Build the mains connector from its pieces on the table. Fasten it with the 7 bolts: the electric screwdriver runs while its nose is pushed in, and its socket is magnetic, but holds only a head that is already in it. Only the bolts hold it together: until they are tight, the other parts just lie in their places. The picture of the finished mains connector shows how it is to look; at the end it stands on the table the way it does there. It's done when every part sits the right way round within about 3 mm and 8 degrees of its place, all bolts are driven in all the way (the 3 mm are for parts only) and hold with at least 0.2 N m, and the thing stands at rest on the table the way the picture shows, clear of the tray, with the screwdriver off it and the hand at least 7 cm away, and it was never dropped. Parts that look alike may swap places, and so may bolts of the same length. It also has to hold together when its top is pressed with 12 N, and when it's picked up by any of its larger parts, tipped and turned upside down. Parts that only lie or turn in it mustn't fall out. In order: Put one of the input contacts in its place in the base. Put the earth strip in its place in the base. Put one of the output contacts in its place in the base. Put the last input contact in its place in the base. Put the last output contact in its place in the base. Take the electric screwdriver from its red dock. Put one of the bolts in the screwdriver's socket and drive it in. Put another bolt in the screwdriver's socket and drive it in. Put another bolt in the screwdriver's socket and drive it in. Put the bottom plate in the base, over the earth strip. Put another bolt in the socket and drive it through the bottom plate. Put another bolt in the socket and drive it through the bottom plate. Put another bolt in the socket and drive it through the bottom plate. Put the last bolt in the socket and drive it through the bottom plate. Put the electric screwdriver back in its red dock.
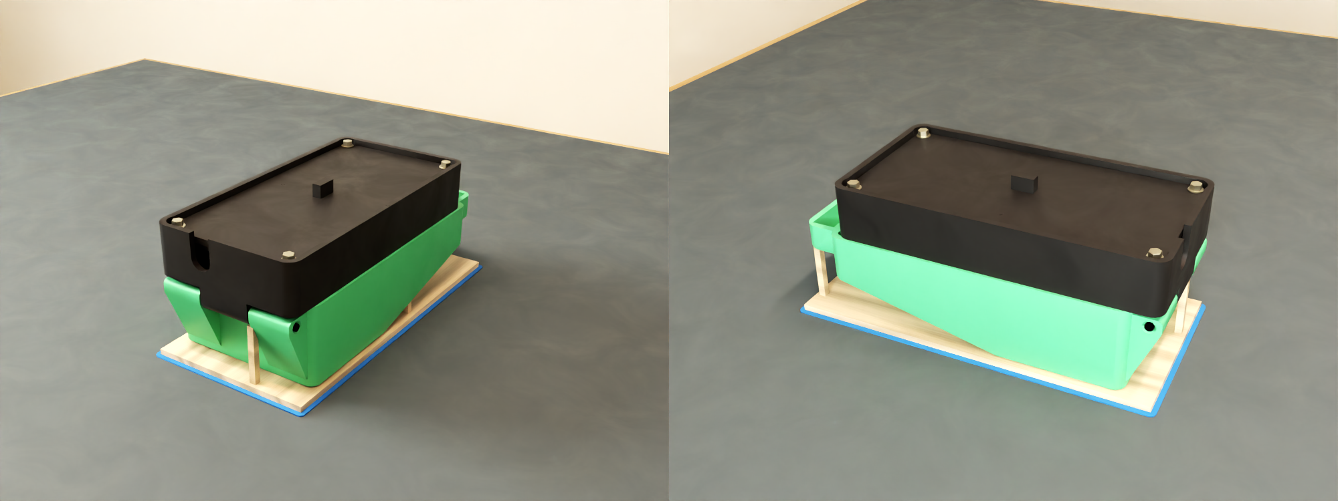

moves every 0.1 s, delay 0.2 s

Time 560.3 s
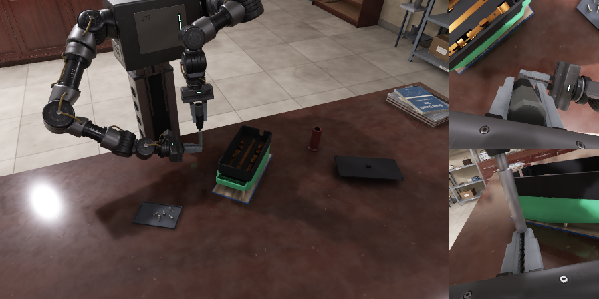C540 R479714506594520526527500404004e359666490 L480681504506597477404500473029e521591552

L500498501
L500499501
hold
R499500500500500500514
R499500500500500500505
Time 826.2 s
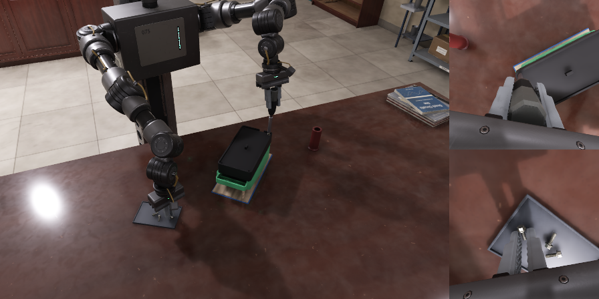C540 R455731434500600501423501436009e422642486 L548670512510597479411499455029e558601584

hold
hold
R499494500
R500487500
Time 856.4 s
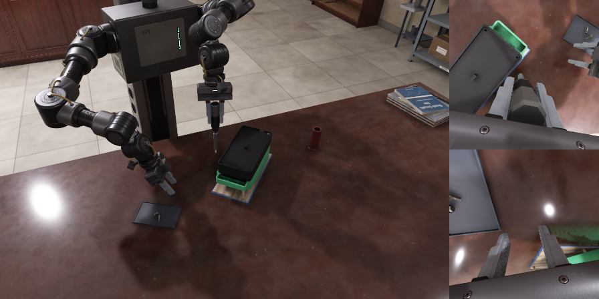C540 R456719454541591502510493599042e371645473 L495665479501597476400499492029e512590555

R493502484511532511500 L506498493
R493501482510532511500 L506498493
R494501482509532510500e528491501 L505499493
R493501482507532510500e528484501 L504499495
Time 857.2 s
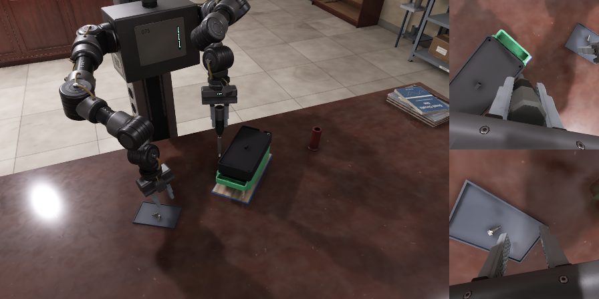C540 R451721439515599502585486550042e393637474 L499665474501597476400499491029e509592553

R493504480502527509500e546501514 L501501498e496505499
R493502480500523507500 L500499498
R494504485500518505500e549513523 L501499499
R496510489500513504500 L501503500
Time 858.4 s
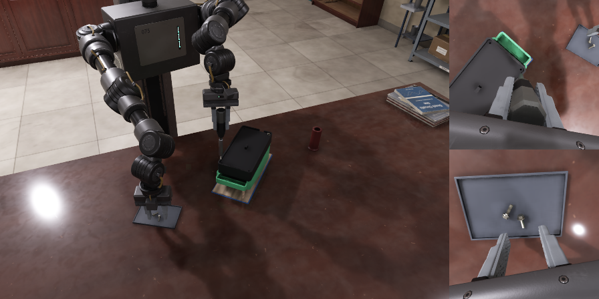C540 R447725427500600501600500501042e421642485 L500667473501597476400499491029e508594552

hold
hold
hold
hold
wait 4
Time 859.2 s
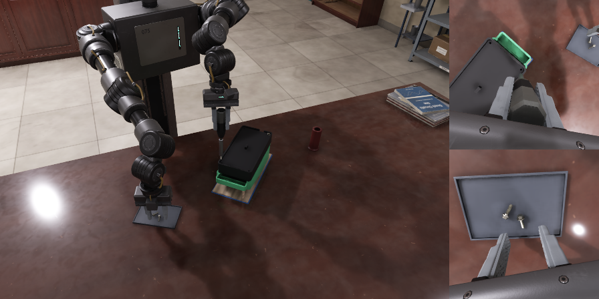C540 R447725427500600501600500501042e421642485 L500667473501597476400499491029e508594552

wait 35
L500499499
L500500496
L500500495
L500500494499499500500
L500500495
L501501497
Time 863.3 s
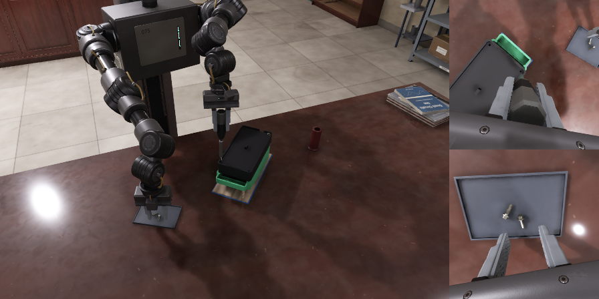C540 R447725427500600501600500501042e421642485 L500667471501597476400499491029e506595551

L501501499
L501501500
L500501501
L500501501
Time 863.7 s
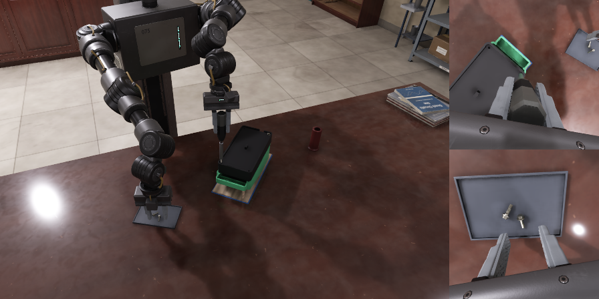C540 R447725427500600501600500501042e421642485 L500668470502597476401499490029e505596550

L500501500
L500502500
L500502500
L500502501
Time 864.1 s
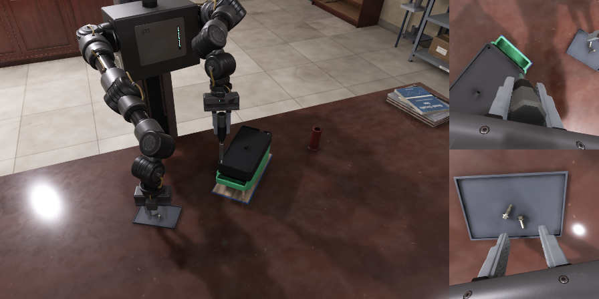C540 R447725427500600501600500501042e421642485 L500669470502597476401499490029e505597550

L500499501
hold
L500499500
hold
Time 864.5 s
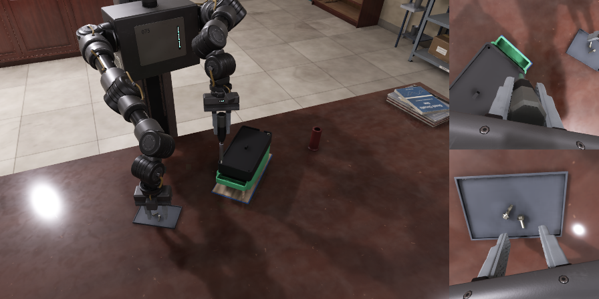C540 R447725427500600501600500501042e421643485 L500669470502597476401499490029e506597550

hold
hold
hold
hold
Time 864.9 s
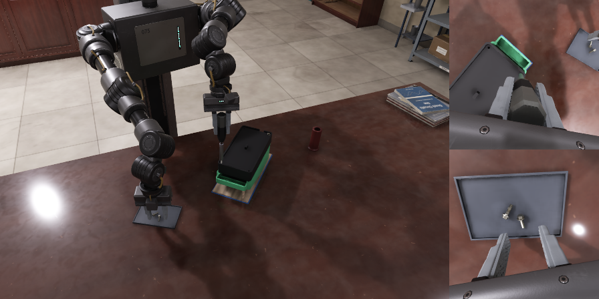C540 R447725427500600501600500501042e421642485 L500669470502597476401499490029e505597550

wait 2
L500500500
L500502500
L500503500
L500503499
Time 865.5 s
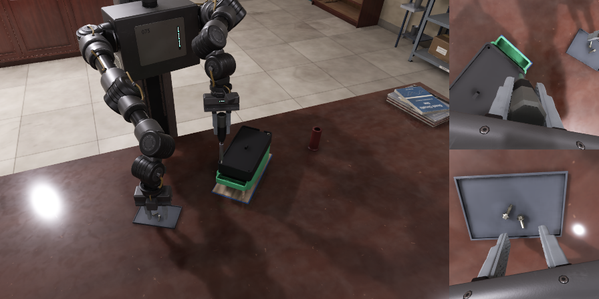C540 R447725427500600501600500501042e421642485 L500669470502597476401499490029e505597550

L501502499
hold
L501500500
L501499501
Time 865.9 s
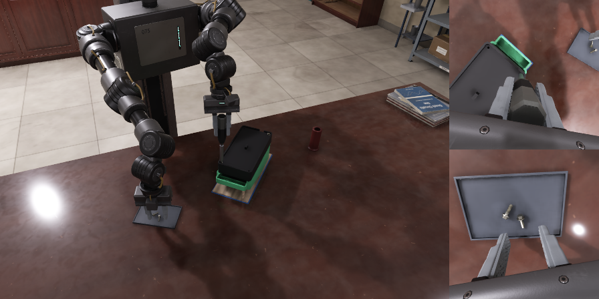C540 R447725427500600501600500501042e421642485 L500671470501597476401499490029e505598549

L500499502
L499498502499500499500
hold
L498499501
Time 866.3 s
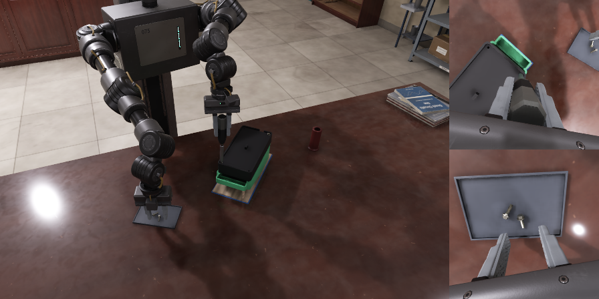C540 R447725427500600501600500501042e421642485 L500671470501597476401499490029e507598550

hold
L498500500
L499499499
L499499498
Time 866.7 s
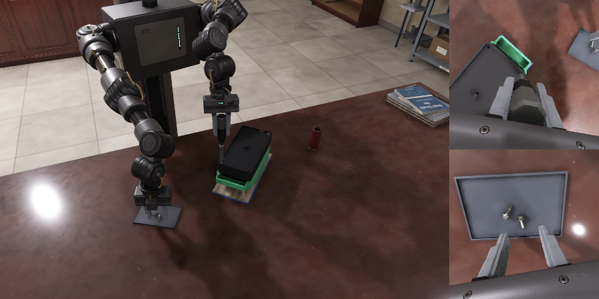C540 R447725427500600501600500501042e421642485 L500671470502597475401500490029e506597550

hold
L500499498
L501499499
L502499500
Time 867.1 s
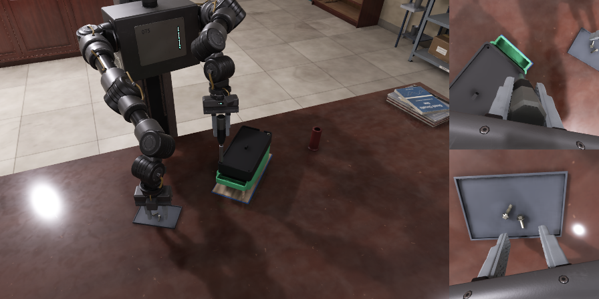C540 R447725427500600501600500501042e421642485 L500671470502597476400500490029e505598549

hold
hold
L500498500
hold
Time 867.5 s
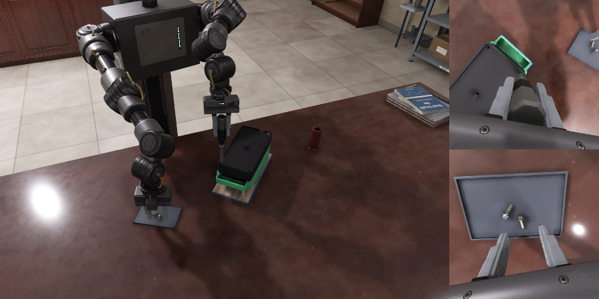C540 R447725427500600501600500501042e421642485 L500671470502597476400499490029e506598550

hold
L500499500
hold
hold
hold
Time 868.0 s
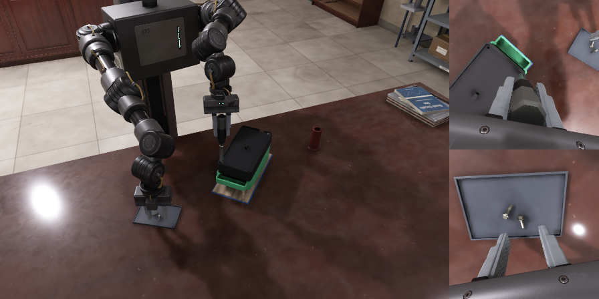C540 R447725427500600501600500501042e421642485 L500671470502597476401499490029e506598550

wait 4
L500500501
L499501501
L499502500
L499502500
L500499500
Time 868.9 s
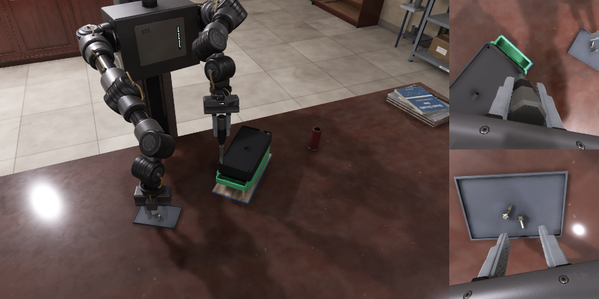C540 R447725427500600501600500501042e421642485 L500672470502597475401500490029e506598550

L500499500
hold
hold
hold
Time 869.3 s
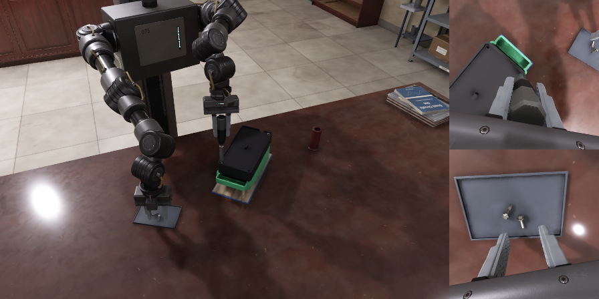C540 R447725427500600501600500501042e421643485 L500672470502597475401500490029e506598550

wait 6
L500500500
L500504500
L500508500
L500510500
hold
hold
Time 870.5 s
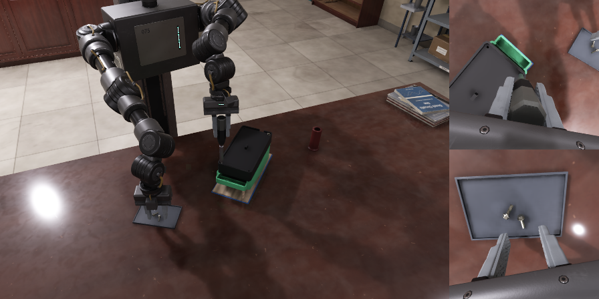C540 R447725428500600501600500501042e421642485 L500673470502597475401500490029e507599550

hold
hold
hold
hold
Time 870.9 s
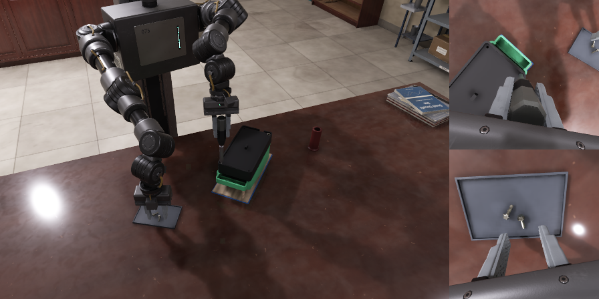C540 R447725428500600501600500501042e421643485 L500673470502597475401500490029e507599550

hold
L500506499
hold
L500506499
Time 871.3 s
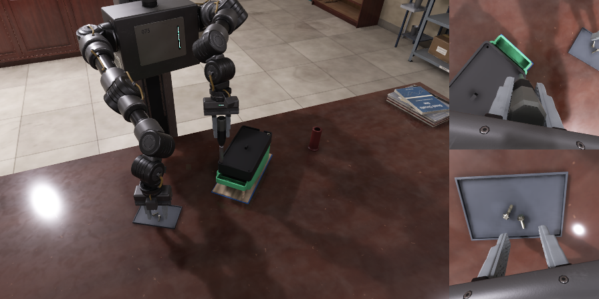C540 R447725428500600501600500501042e421643485 L500673470502597475401500490029e507599550

hold
L500506499
hold
L500506499
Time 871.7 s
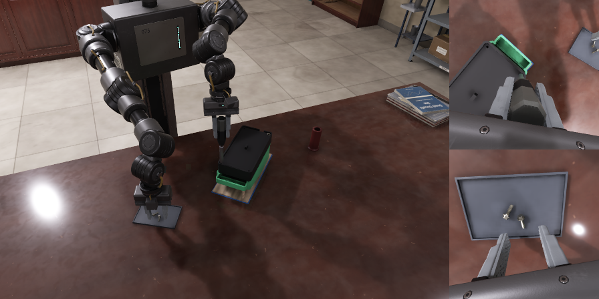C540 R447725428500600501600500501042e421642485 L500673470502597475401500490029e507599550

L500506500
hold
L500506499
L500506499
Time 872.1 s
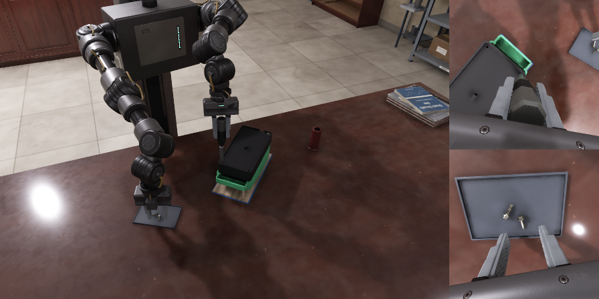C540 R447725428500600501600500501042e421642485 L500673470502597475401500490029e507599550

L500507499
hold
hold
hold
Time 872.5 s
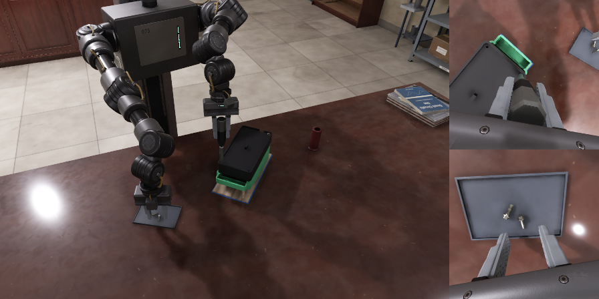C540 R447725428500600501600500501042e421642485 L500674470502597475401500490029e507599550

hold
hold
L500506500
hold
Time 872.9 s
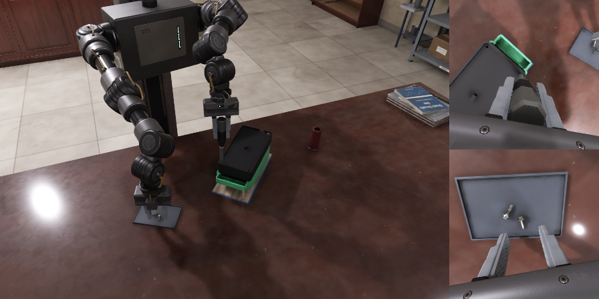C540 R447725428500600501600500501042e421643485 L500674470502597475401500490029e507599550

L500506499
L500506499
hold
L500506499
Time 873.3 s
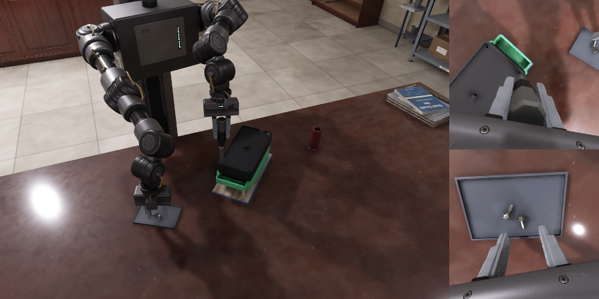C540 R447725428500600501600500501042e421642485 L500674470502597475401500490029e507599549

L500506499
hold
L500506500
hold
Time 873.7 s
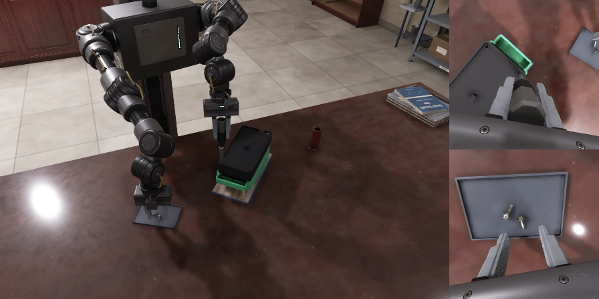C540 R447725428500600501600500501042e421642485 L500674470502597475401500489029e507600549

hold
hold
hold
Le501511496
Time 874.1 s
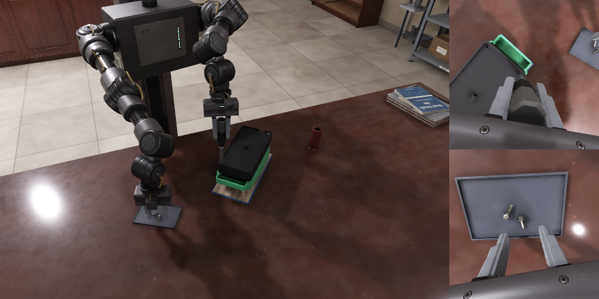C540 R447725428500600501600500501042e421642485 L500674470502597475401500490029e507599550

Le501511496
Le501511496
Le501511496
Le501511496
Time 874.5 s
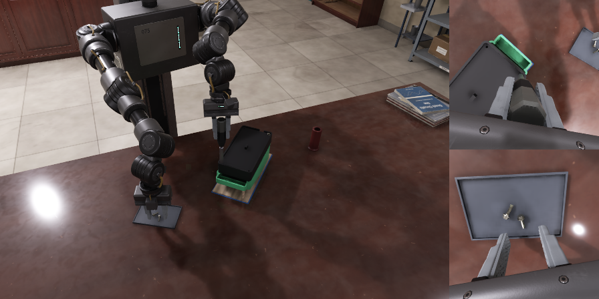C540 R447725428500600501600500501042e421642485 L500674470502597475401500490029e507599550

L500503499e500510497
L500499499
L500494499
L500489499
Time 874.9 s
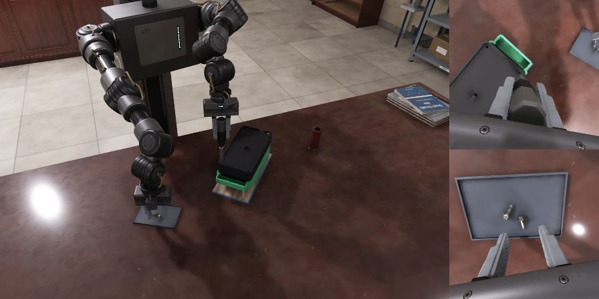C540 R447725428500600501600500501042e421643485 L500674470502597475401500490029e507601549

L500489500
L500490500
hold
hold
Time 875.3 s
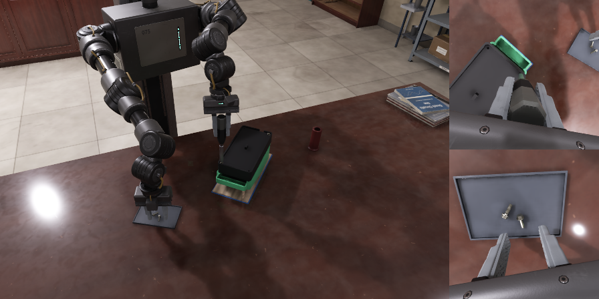C540 R447725427500600501600500501042e421643485 L500670470502597475400500490029e506600549

hold
hold
hold
hold
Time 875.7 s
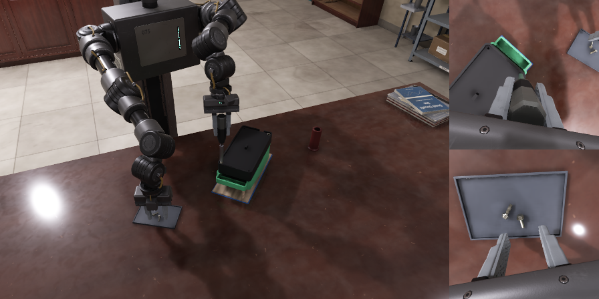C540 R447725427500600501600500501042e421643485 L500670470502597475401499490029e506600549

hold
hold
hold
hold
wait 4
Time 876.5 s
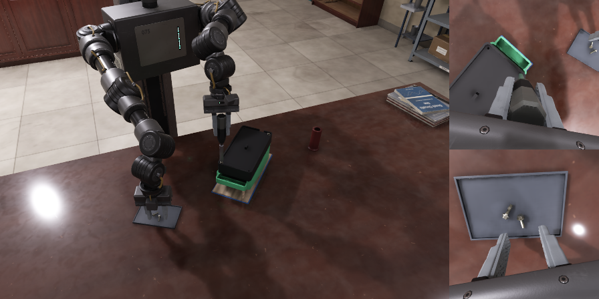C540 R447725427500600501600500501042e421643485 L500670470502597475401500490029e506600549

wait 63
R500500501500500500468
R500502502
R500504503
R500505503
R499505503
R499505503
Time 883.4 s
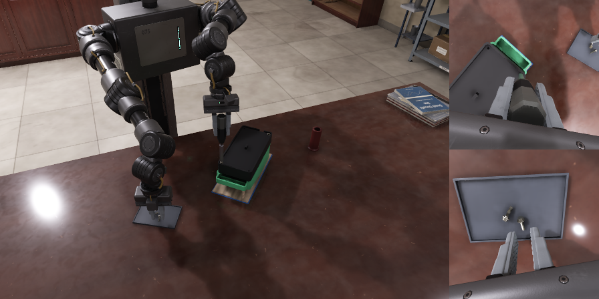C540 R447726428500600501600500501009e421643485 L500670470502597475401500490029e506600549

R500505504
R500506503
R500506501
R500504500
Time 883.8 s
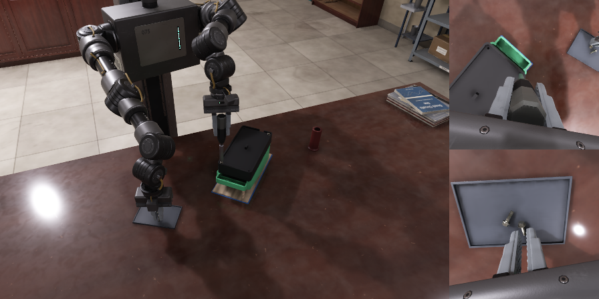C540 R447729429500600501600500501009e421645486 L500670470502597475401500490029e506600549

R500502500
hold
R500501501
R500502501
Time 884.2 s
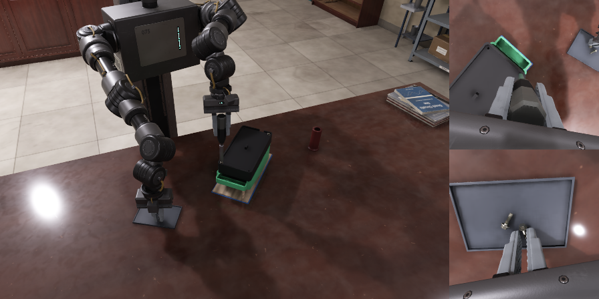C540 R447730429500600501600500501009e421646486 L500670470502597475401500490029e506600549

R500503501
R500503500
R500503500
R500503500
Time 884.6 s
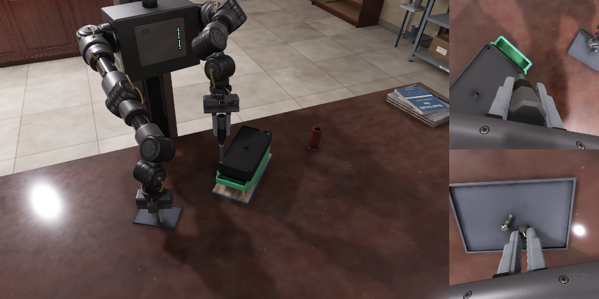C540 R447731429500600501600500501009e421647486 L500670470502597475401500490029e506600549

R500503500
R500500500
hold
hold
